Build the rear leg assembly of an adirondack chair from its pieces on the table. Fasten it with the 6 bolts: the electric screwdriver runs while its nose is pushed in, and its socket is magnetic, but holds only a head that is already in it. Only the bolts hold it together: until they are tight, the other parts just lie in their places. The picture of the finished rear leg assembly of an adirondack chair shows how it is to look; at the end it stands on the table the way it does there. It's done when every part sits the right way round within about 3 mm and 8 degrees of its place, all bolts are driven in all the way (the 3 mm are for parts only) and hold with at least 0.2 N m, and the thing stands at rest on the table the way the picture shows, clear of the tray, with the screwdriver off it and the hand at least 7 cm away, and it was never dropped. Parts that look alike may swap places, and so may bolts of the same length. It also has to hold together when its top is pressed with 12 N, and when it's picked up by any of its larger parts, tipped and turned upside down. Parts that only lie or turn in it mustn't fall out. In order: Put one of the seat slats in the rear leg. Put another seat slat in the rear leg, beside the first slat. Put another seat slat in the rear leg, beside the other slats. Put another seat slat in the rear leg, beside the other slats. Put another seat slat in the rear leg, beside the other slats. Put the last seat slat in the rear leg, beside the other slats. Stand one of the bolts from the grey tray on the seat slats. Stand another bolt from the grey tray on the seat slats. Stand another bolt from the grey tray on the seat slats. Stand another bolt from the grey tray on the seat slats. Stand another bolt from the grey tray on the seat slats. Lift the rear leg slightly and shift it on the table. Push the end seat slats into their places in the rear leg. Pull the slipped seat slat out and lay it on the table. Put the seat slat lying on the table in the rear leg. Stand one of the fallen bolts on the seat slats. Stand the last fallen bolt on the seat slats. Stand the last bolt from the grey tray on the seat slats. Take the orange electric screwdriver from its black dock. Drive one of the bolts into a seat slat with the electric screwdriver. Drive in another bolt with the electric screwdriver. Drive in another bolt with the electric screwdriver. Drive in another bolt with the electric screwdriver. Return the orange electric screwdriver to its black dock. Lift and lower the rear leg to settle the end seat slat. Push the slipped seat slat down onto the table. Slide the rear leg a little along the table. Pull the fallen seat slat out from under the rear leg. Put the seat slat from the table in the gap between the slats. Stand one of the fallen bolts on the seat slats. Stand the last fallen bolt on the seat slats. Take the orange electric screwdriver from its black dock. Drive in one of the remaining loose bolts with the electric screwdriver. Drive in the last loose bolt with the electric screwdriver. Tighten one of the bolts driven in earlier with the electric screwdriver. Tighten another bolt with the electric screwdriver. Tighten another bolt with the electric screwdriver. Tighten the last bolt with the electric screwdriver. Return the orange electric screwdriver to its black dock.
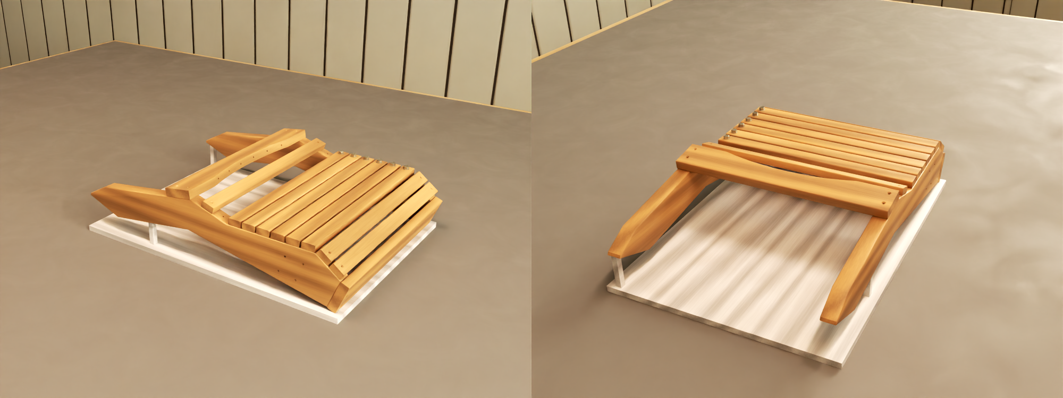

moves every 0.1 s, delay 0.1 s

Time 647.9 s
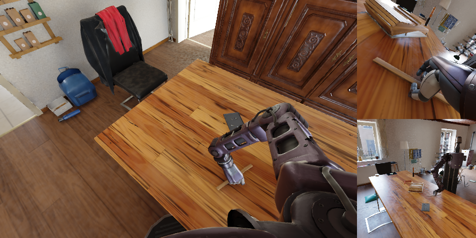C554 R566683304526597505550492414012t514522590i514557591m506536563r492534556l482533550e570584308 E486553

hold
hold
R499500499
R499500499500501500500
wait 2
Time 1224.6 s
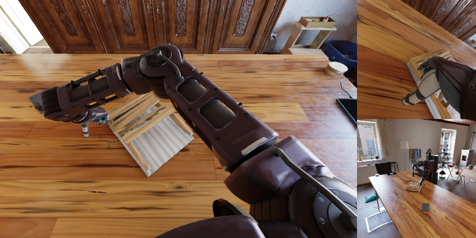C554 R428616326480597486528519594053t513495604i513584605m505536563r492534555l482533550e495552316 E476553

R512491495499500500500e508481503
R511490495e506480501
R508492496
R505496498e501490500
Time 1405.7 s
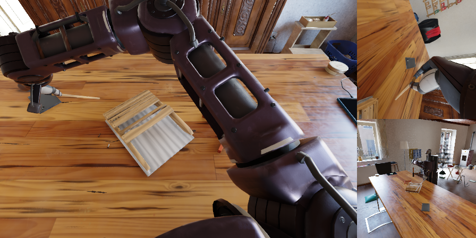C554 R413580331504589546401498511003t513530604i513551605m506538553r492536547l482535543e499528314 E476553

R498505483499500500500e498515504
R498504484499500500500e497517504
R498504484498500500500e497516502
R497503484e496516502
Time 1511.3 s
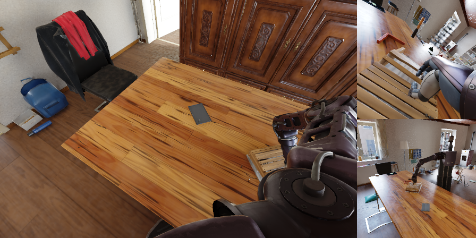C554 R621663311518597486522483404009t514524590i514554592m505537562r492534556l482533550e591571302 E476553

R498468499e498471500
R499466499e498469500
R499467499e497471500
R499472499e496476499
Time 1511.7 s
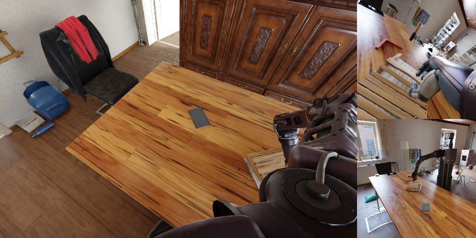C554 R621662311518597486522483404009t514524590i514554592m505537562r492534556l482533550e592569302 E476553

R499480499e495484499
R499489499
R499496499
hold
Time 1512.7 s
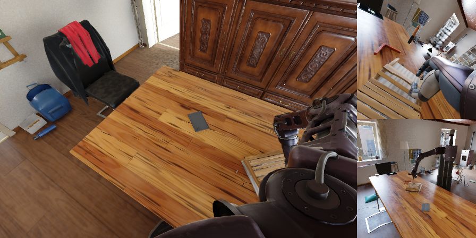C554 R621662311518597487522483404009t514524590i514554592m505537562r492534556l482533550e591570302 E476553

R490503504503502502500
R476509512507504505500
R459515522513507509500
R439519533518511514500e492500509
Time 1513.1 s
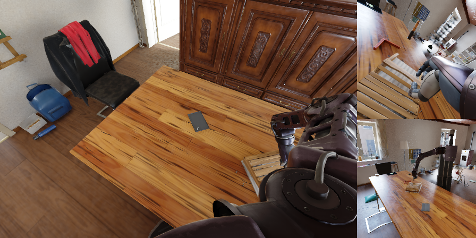C554 R615665314514599492519489402009t515524590i514554592m505537562r492534556l482533550e591570302 E476553

R420518543522515518500
R401512553524520522500e487498513
R385502561526526527500
R373487567525532530500e483496515
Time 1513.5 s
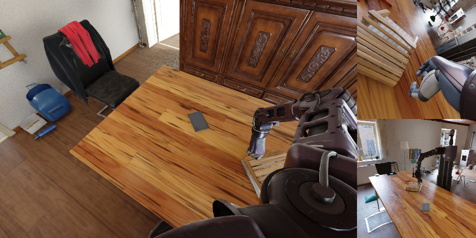C554 R582671333491597520496520402009t515524590i514554592m505537562r492534556l482533550e587570306 E476553

R365468570522538533500e482494517
R363448570517544536500e479491518
R369432564510547537500
R380419558503549538500e478488517
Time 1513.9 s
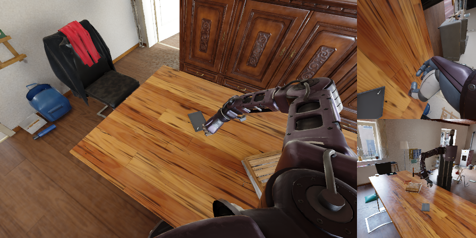C554 R532657360473579555438529427009t515524590i514554592m505537562r492534556l482533550e580568313 E476553

R398414551496550536500
R419415545490550533500
R435420537484548530500
R446427525478545527500e475481513
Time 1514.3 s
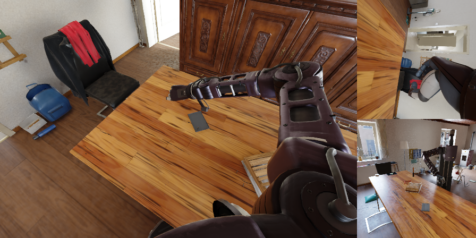C554 R496626380481572566402489484009t515524590i514554592m505537562r492534556l482533550e571561319 E476553

R454436511474541523500
R462446497470537518500e476479510
R469453487470533514500
R474459478469529509500
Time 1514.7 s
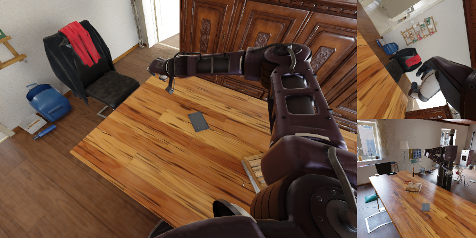C554 R479603382489589544416468544009t515524590i514554592m505537562r492534556l482533550e561553324 E476553

R477463471470524506500
R480467464471519503500
R484471459473515500500
R487473458475512498500
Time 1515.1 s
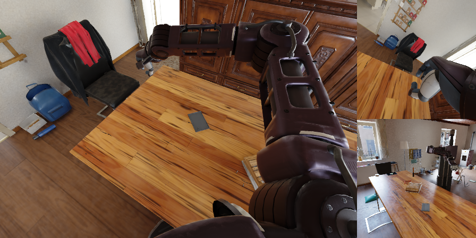C554 R471590370490599509438487577009t515524590i514554592m505537562r492534556l482533550e553543326 E476553

R490477460479509496500
R493481464482506496500
R495484469486504496500
R497488477490502497500
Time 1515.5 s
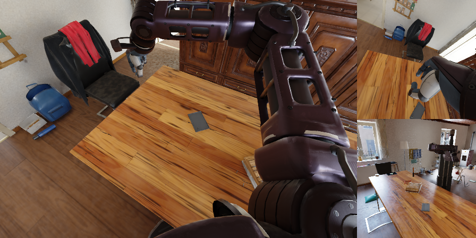C554 R468581354494598483447512584009t515524590i514554592m505537562r492534556l482533550e547536326 E476553

R498493486494501497500
R499497493
hold
hold
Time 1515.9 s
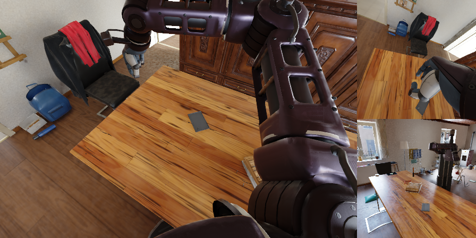C554 R467579349497597475449520584009t515524590i514554592m505537562r492534556l482533550e545534326 E476553

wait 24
B500500499
B500501494
B500502486
B500504477
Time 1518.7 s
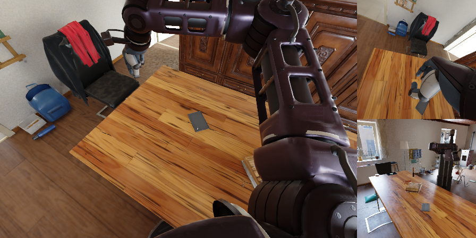C554 R467579349497597475449520584009t515524590i514554592m505537562r492534556l482533550e545534326 E476553

B500505469
B500506462
R499499498 B500507455
B501508448
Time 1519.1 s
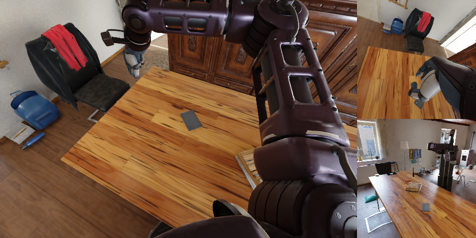C554 R467579349497597475449520584009t515524590i514554592m505537562r492534556l482533550e546534326 E476553

B501509441
B501510435
B500511431
B501512425
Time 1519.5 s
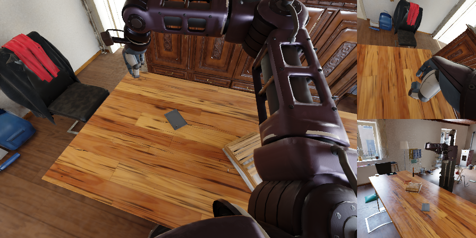C554 R467579349497597475449520584009t515524590i514554592m505537562r492534556l482533550e545534326 E476553

B501512421
B501513418
B501513415
B501514414
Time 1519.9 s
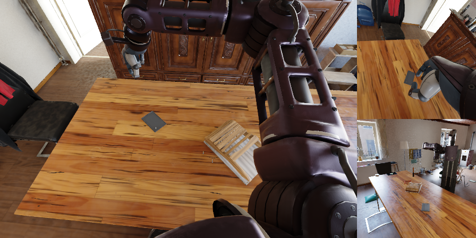C554 R467579349497597475449520584009t515524590i514554592m505537562r492534556l482533550e545534326 E476553

B501514413
B501514412
B501513412
B501513413
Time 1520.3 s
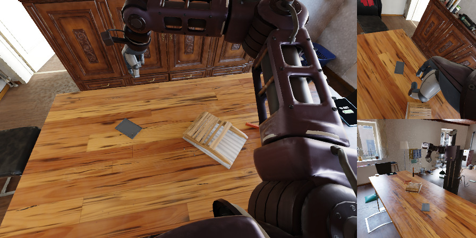C554 R467579349497597475449520584009t515524590i514554592m505537562r492534556l482533550e545534326 E476553

B501513417
B501513419
B501512422
B501512426
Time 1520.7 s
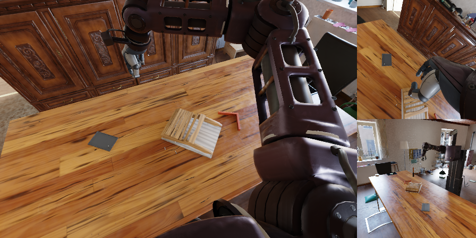C554 R467579349497597475449520584009t515524590i514554592m505537562r492534556l482533550e545534326 E476553

B501511432
B501510436
B500509443
B500508450
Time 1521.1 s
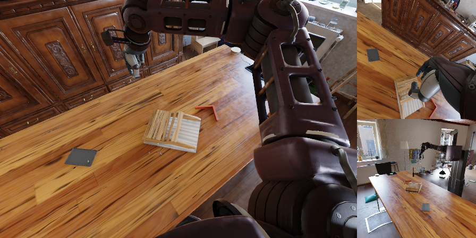C554 R467579349497597475449520584009t515524590i514554592m505537562r492534556l482533550e545534326 E476553

B500507456
B501505464
B500504471
B500503480
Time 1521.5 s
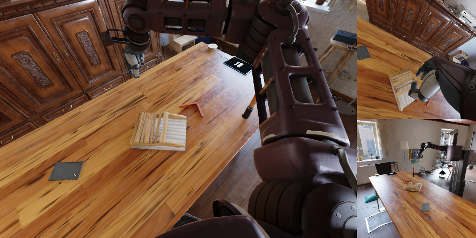C554 R467579349497597476449520584009t515524590i514554592m505537562r492534556l482533550e545534326 E476553

B500502487
hold
hold
hold
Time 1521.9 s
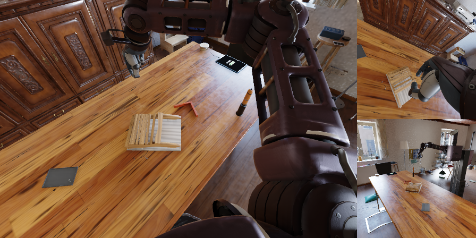C554 R467579349497597476449520584009t515524590i514554592m505537562r492534556l482533550e545534326 E476553

hold
hold
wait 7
R499501498
R499504498
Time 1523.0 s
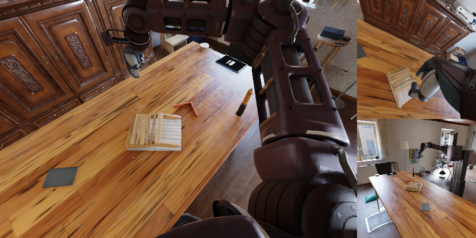C554 R467579349497597475449520584009t515524590i514554592m505537562r492534556l482533550e545534326 E476553

R499508498e501509500
R500512499
R500516499e501519499
R500519499e501521499
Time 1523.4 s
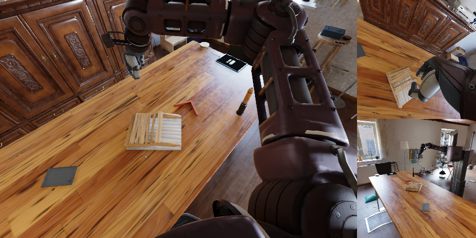C554 R467580349497597476449520584009t515524590i514554592m505537562r492534556l482533550e545534326 E476553

R499525498e500527499
R499526498e500528499
R499529498e500531499
R499533498e500534499
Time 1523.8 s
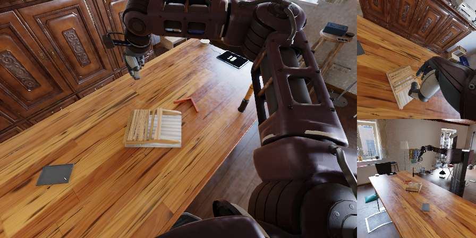C554 R467580349497597475449520584009t515524590i514554592m505537562r492534556l482533550e545534326 E476553

R499536499e500537498
R500538498e500539498
R500539498e500541497
R500541498e500543496
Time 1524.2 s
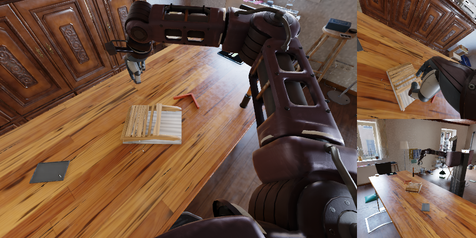C554 R467585349497597475449520584009t515524590i514554592m505537562r492534556l482533550e546538327 E476553

R499542499e499543495
R499543499e499544494
R499542498e499544494
R499542498e499544493
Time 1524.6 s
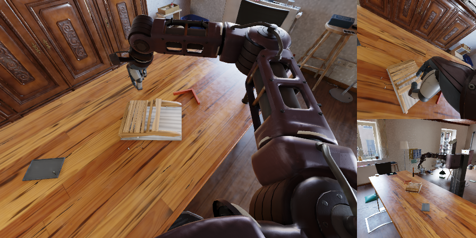C554 R467591349497597475449520584009t515524590i514554592m505537562r492534556l482533550e546545328 E476553

R500543498e499544493
R500540499e499541492
R500540498e499540492
R499537498e499537493
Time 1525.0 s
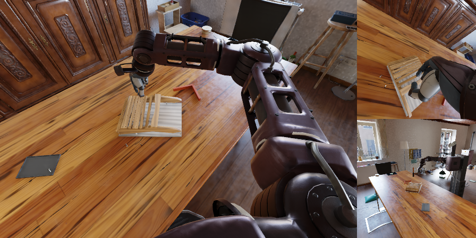C554 R467601349497597475449520584009t515524590i514554592m505537562r492534556l482533550e546556328 E476553

R499538498e500537494
R500534499e500535498
R500530499e501531500
R500525499e501526501
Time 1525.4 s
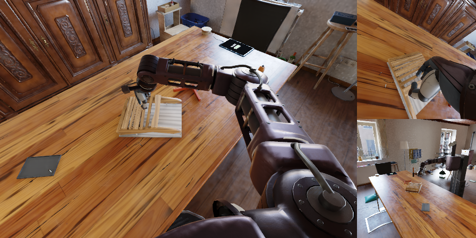C554 R467614349497597475449520584009t515524590i514554592m505537562r492534556l482533550e545568326 E476553

R499522499e501523501
R499518499
R499514499e501515500
R500510498
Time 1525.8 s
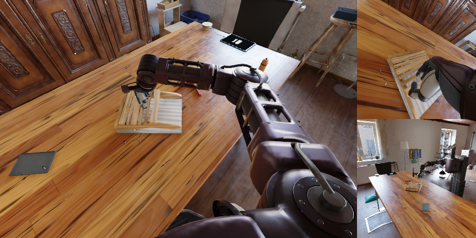C554 R467614349497597475449520584009t515524590i514554592m505537562r492534556l482533550e545569326 E476553

R500508498
hold
hold
hold
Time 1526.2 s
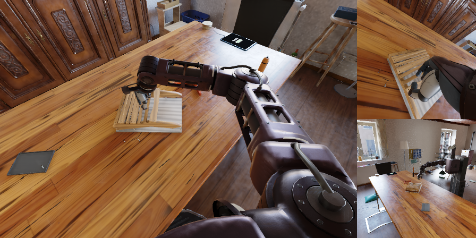C554 R467615349497597476449520584009t515524590i514554592m505537562r492534556l482533550e545570326 E476553

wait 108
Rt500498501i500502500
R499501499t498488501i498514500
R499503499t499483507i498523509e500497501
R499510499t499480512i498523513e500496501
R500517499500501499500t500481512i500514511
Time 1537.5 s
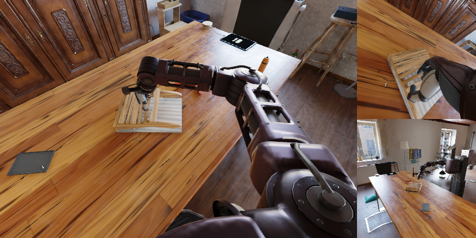C554 R467616349497597475449520584024t513515592i513566595m505537562r492534556l482533550e545570326 E476553

R500523499t501487507
R500525499t499494502i500503501
R500523500501500500500t499497500
R500520499i500502500
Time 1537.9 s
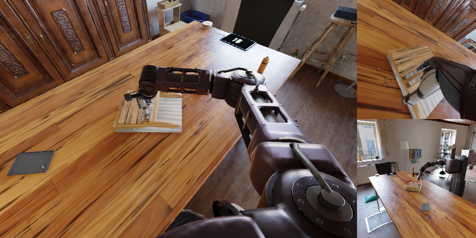C554 R467624350498597475450520584050t514496604i513581605m505537562r492534556l482533550e545572325 E476553

R500517499
R500514499
R500509499
R499505499
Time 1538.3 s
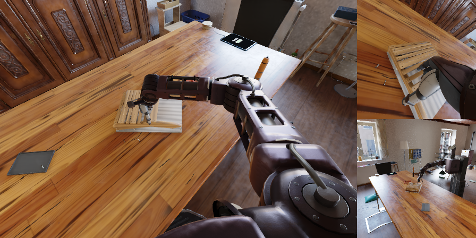C554 R467631350498597476450520584053t512495604i512584605m505537562r492534556l482533550e544575324 E476553

hold
R499500499
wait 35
R500501499
R500502499500500499500
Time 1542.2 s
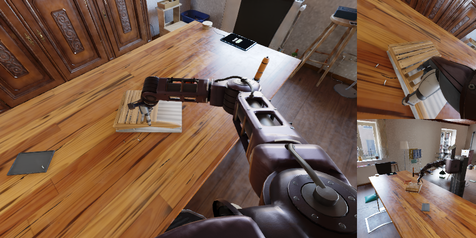C554 R467632350498597476450520584053t512495604i513584605m505537562r492534556l482533550e544576324 E476553

R499505498
R499507498499500499500
R499507498
R499504499
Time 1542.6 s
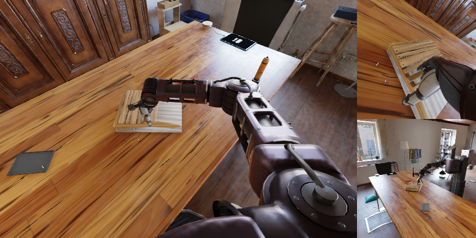C554 R467634349499597475450521584053t512495604i513584605m505537562r492534556l482533550e543577324 E476553

R499502499
hold
hold
hold
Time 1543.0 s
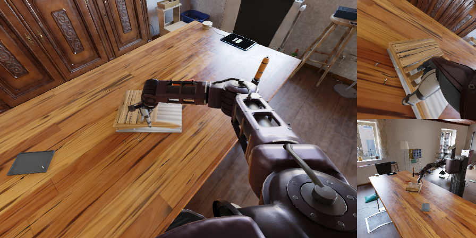C554 R467635350499597475450521584053t512495604i513584605m505537562r492534556l482533550e543578324 E476553

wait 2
R500501499
R500502499e500498501
R500503499
R499503499
R499503498
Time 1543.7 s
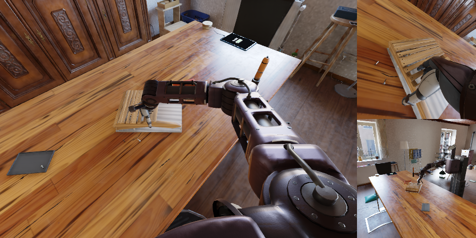C554 R467636350499597475450521584053t512495604i513584605m505537562r492534556l482533550e543577324 E476553

R499502498
hold
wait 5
R499500498
R499500497
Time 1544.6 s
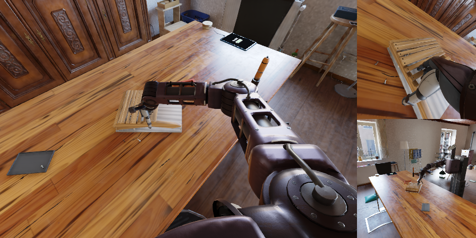C554 R467637349499597475450521584053t512495604i513584605m505537562r492534556l482533550e543578324 E476553

R499500496
R499500496
R498500496
R498500495
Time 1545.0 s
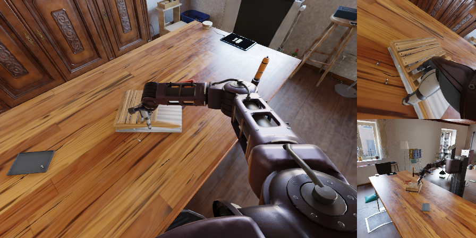C554 R467637349499597475450521584053t512495604i513584605m505537562r492534556l482533550e543578324 E476553

R498499495
R499499496
R499499497
R499500496
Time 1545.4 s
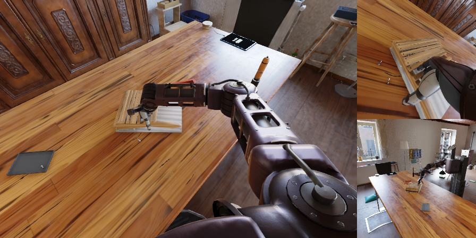C554 R466637347499597475450521584053t512495604i513584605m505537562r492534556l482533550e542578323 E476553

R498499496
R498499495
R498499496
hold
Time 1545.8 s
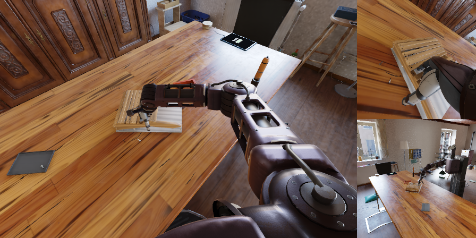C554 R466637346499597475450521584053t512495604i513584605m505537562r492534556l482533550e542578323 E476553

R499500498
hold
hold
hold
hold
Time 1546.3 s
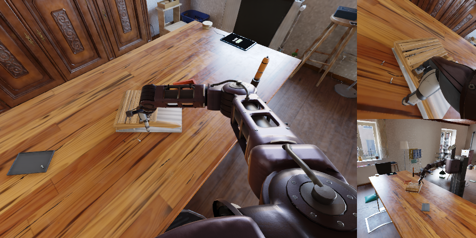C554 R465637345499597475450521584053t512495604i513583605m505537562r492534556l482533550e542578323 E476553

hold
hold
hold
hold
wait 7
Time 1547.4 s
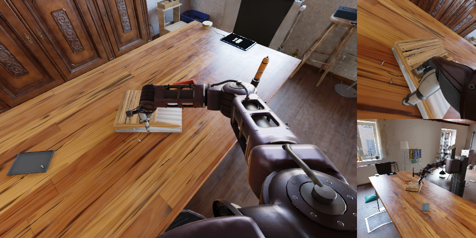C554 R465637346499597475450521584053t512495604i513584605m505537562r492534556l482533550e542578323 E476553

hold
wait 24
R499499499
R498499499
hold
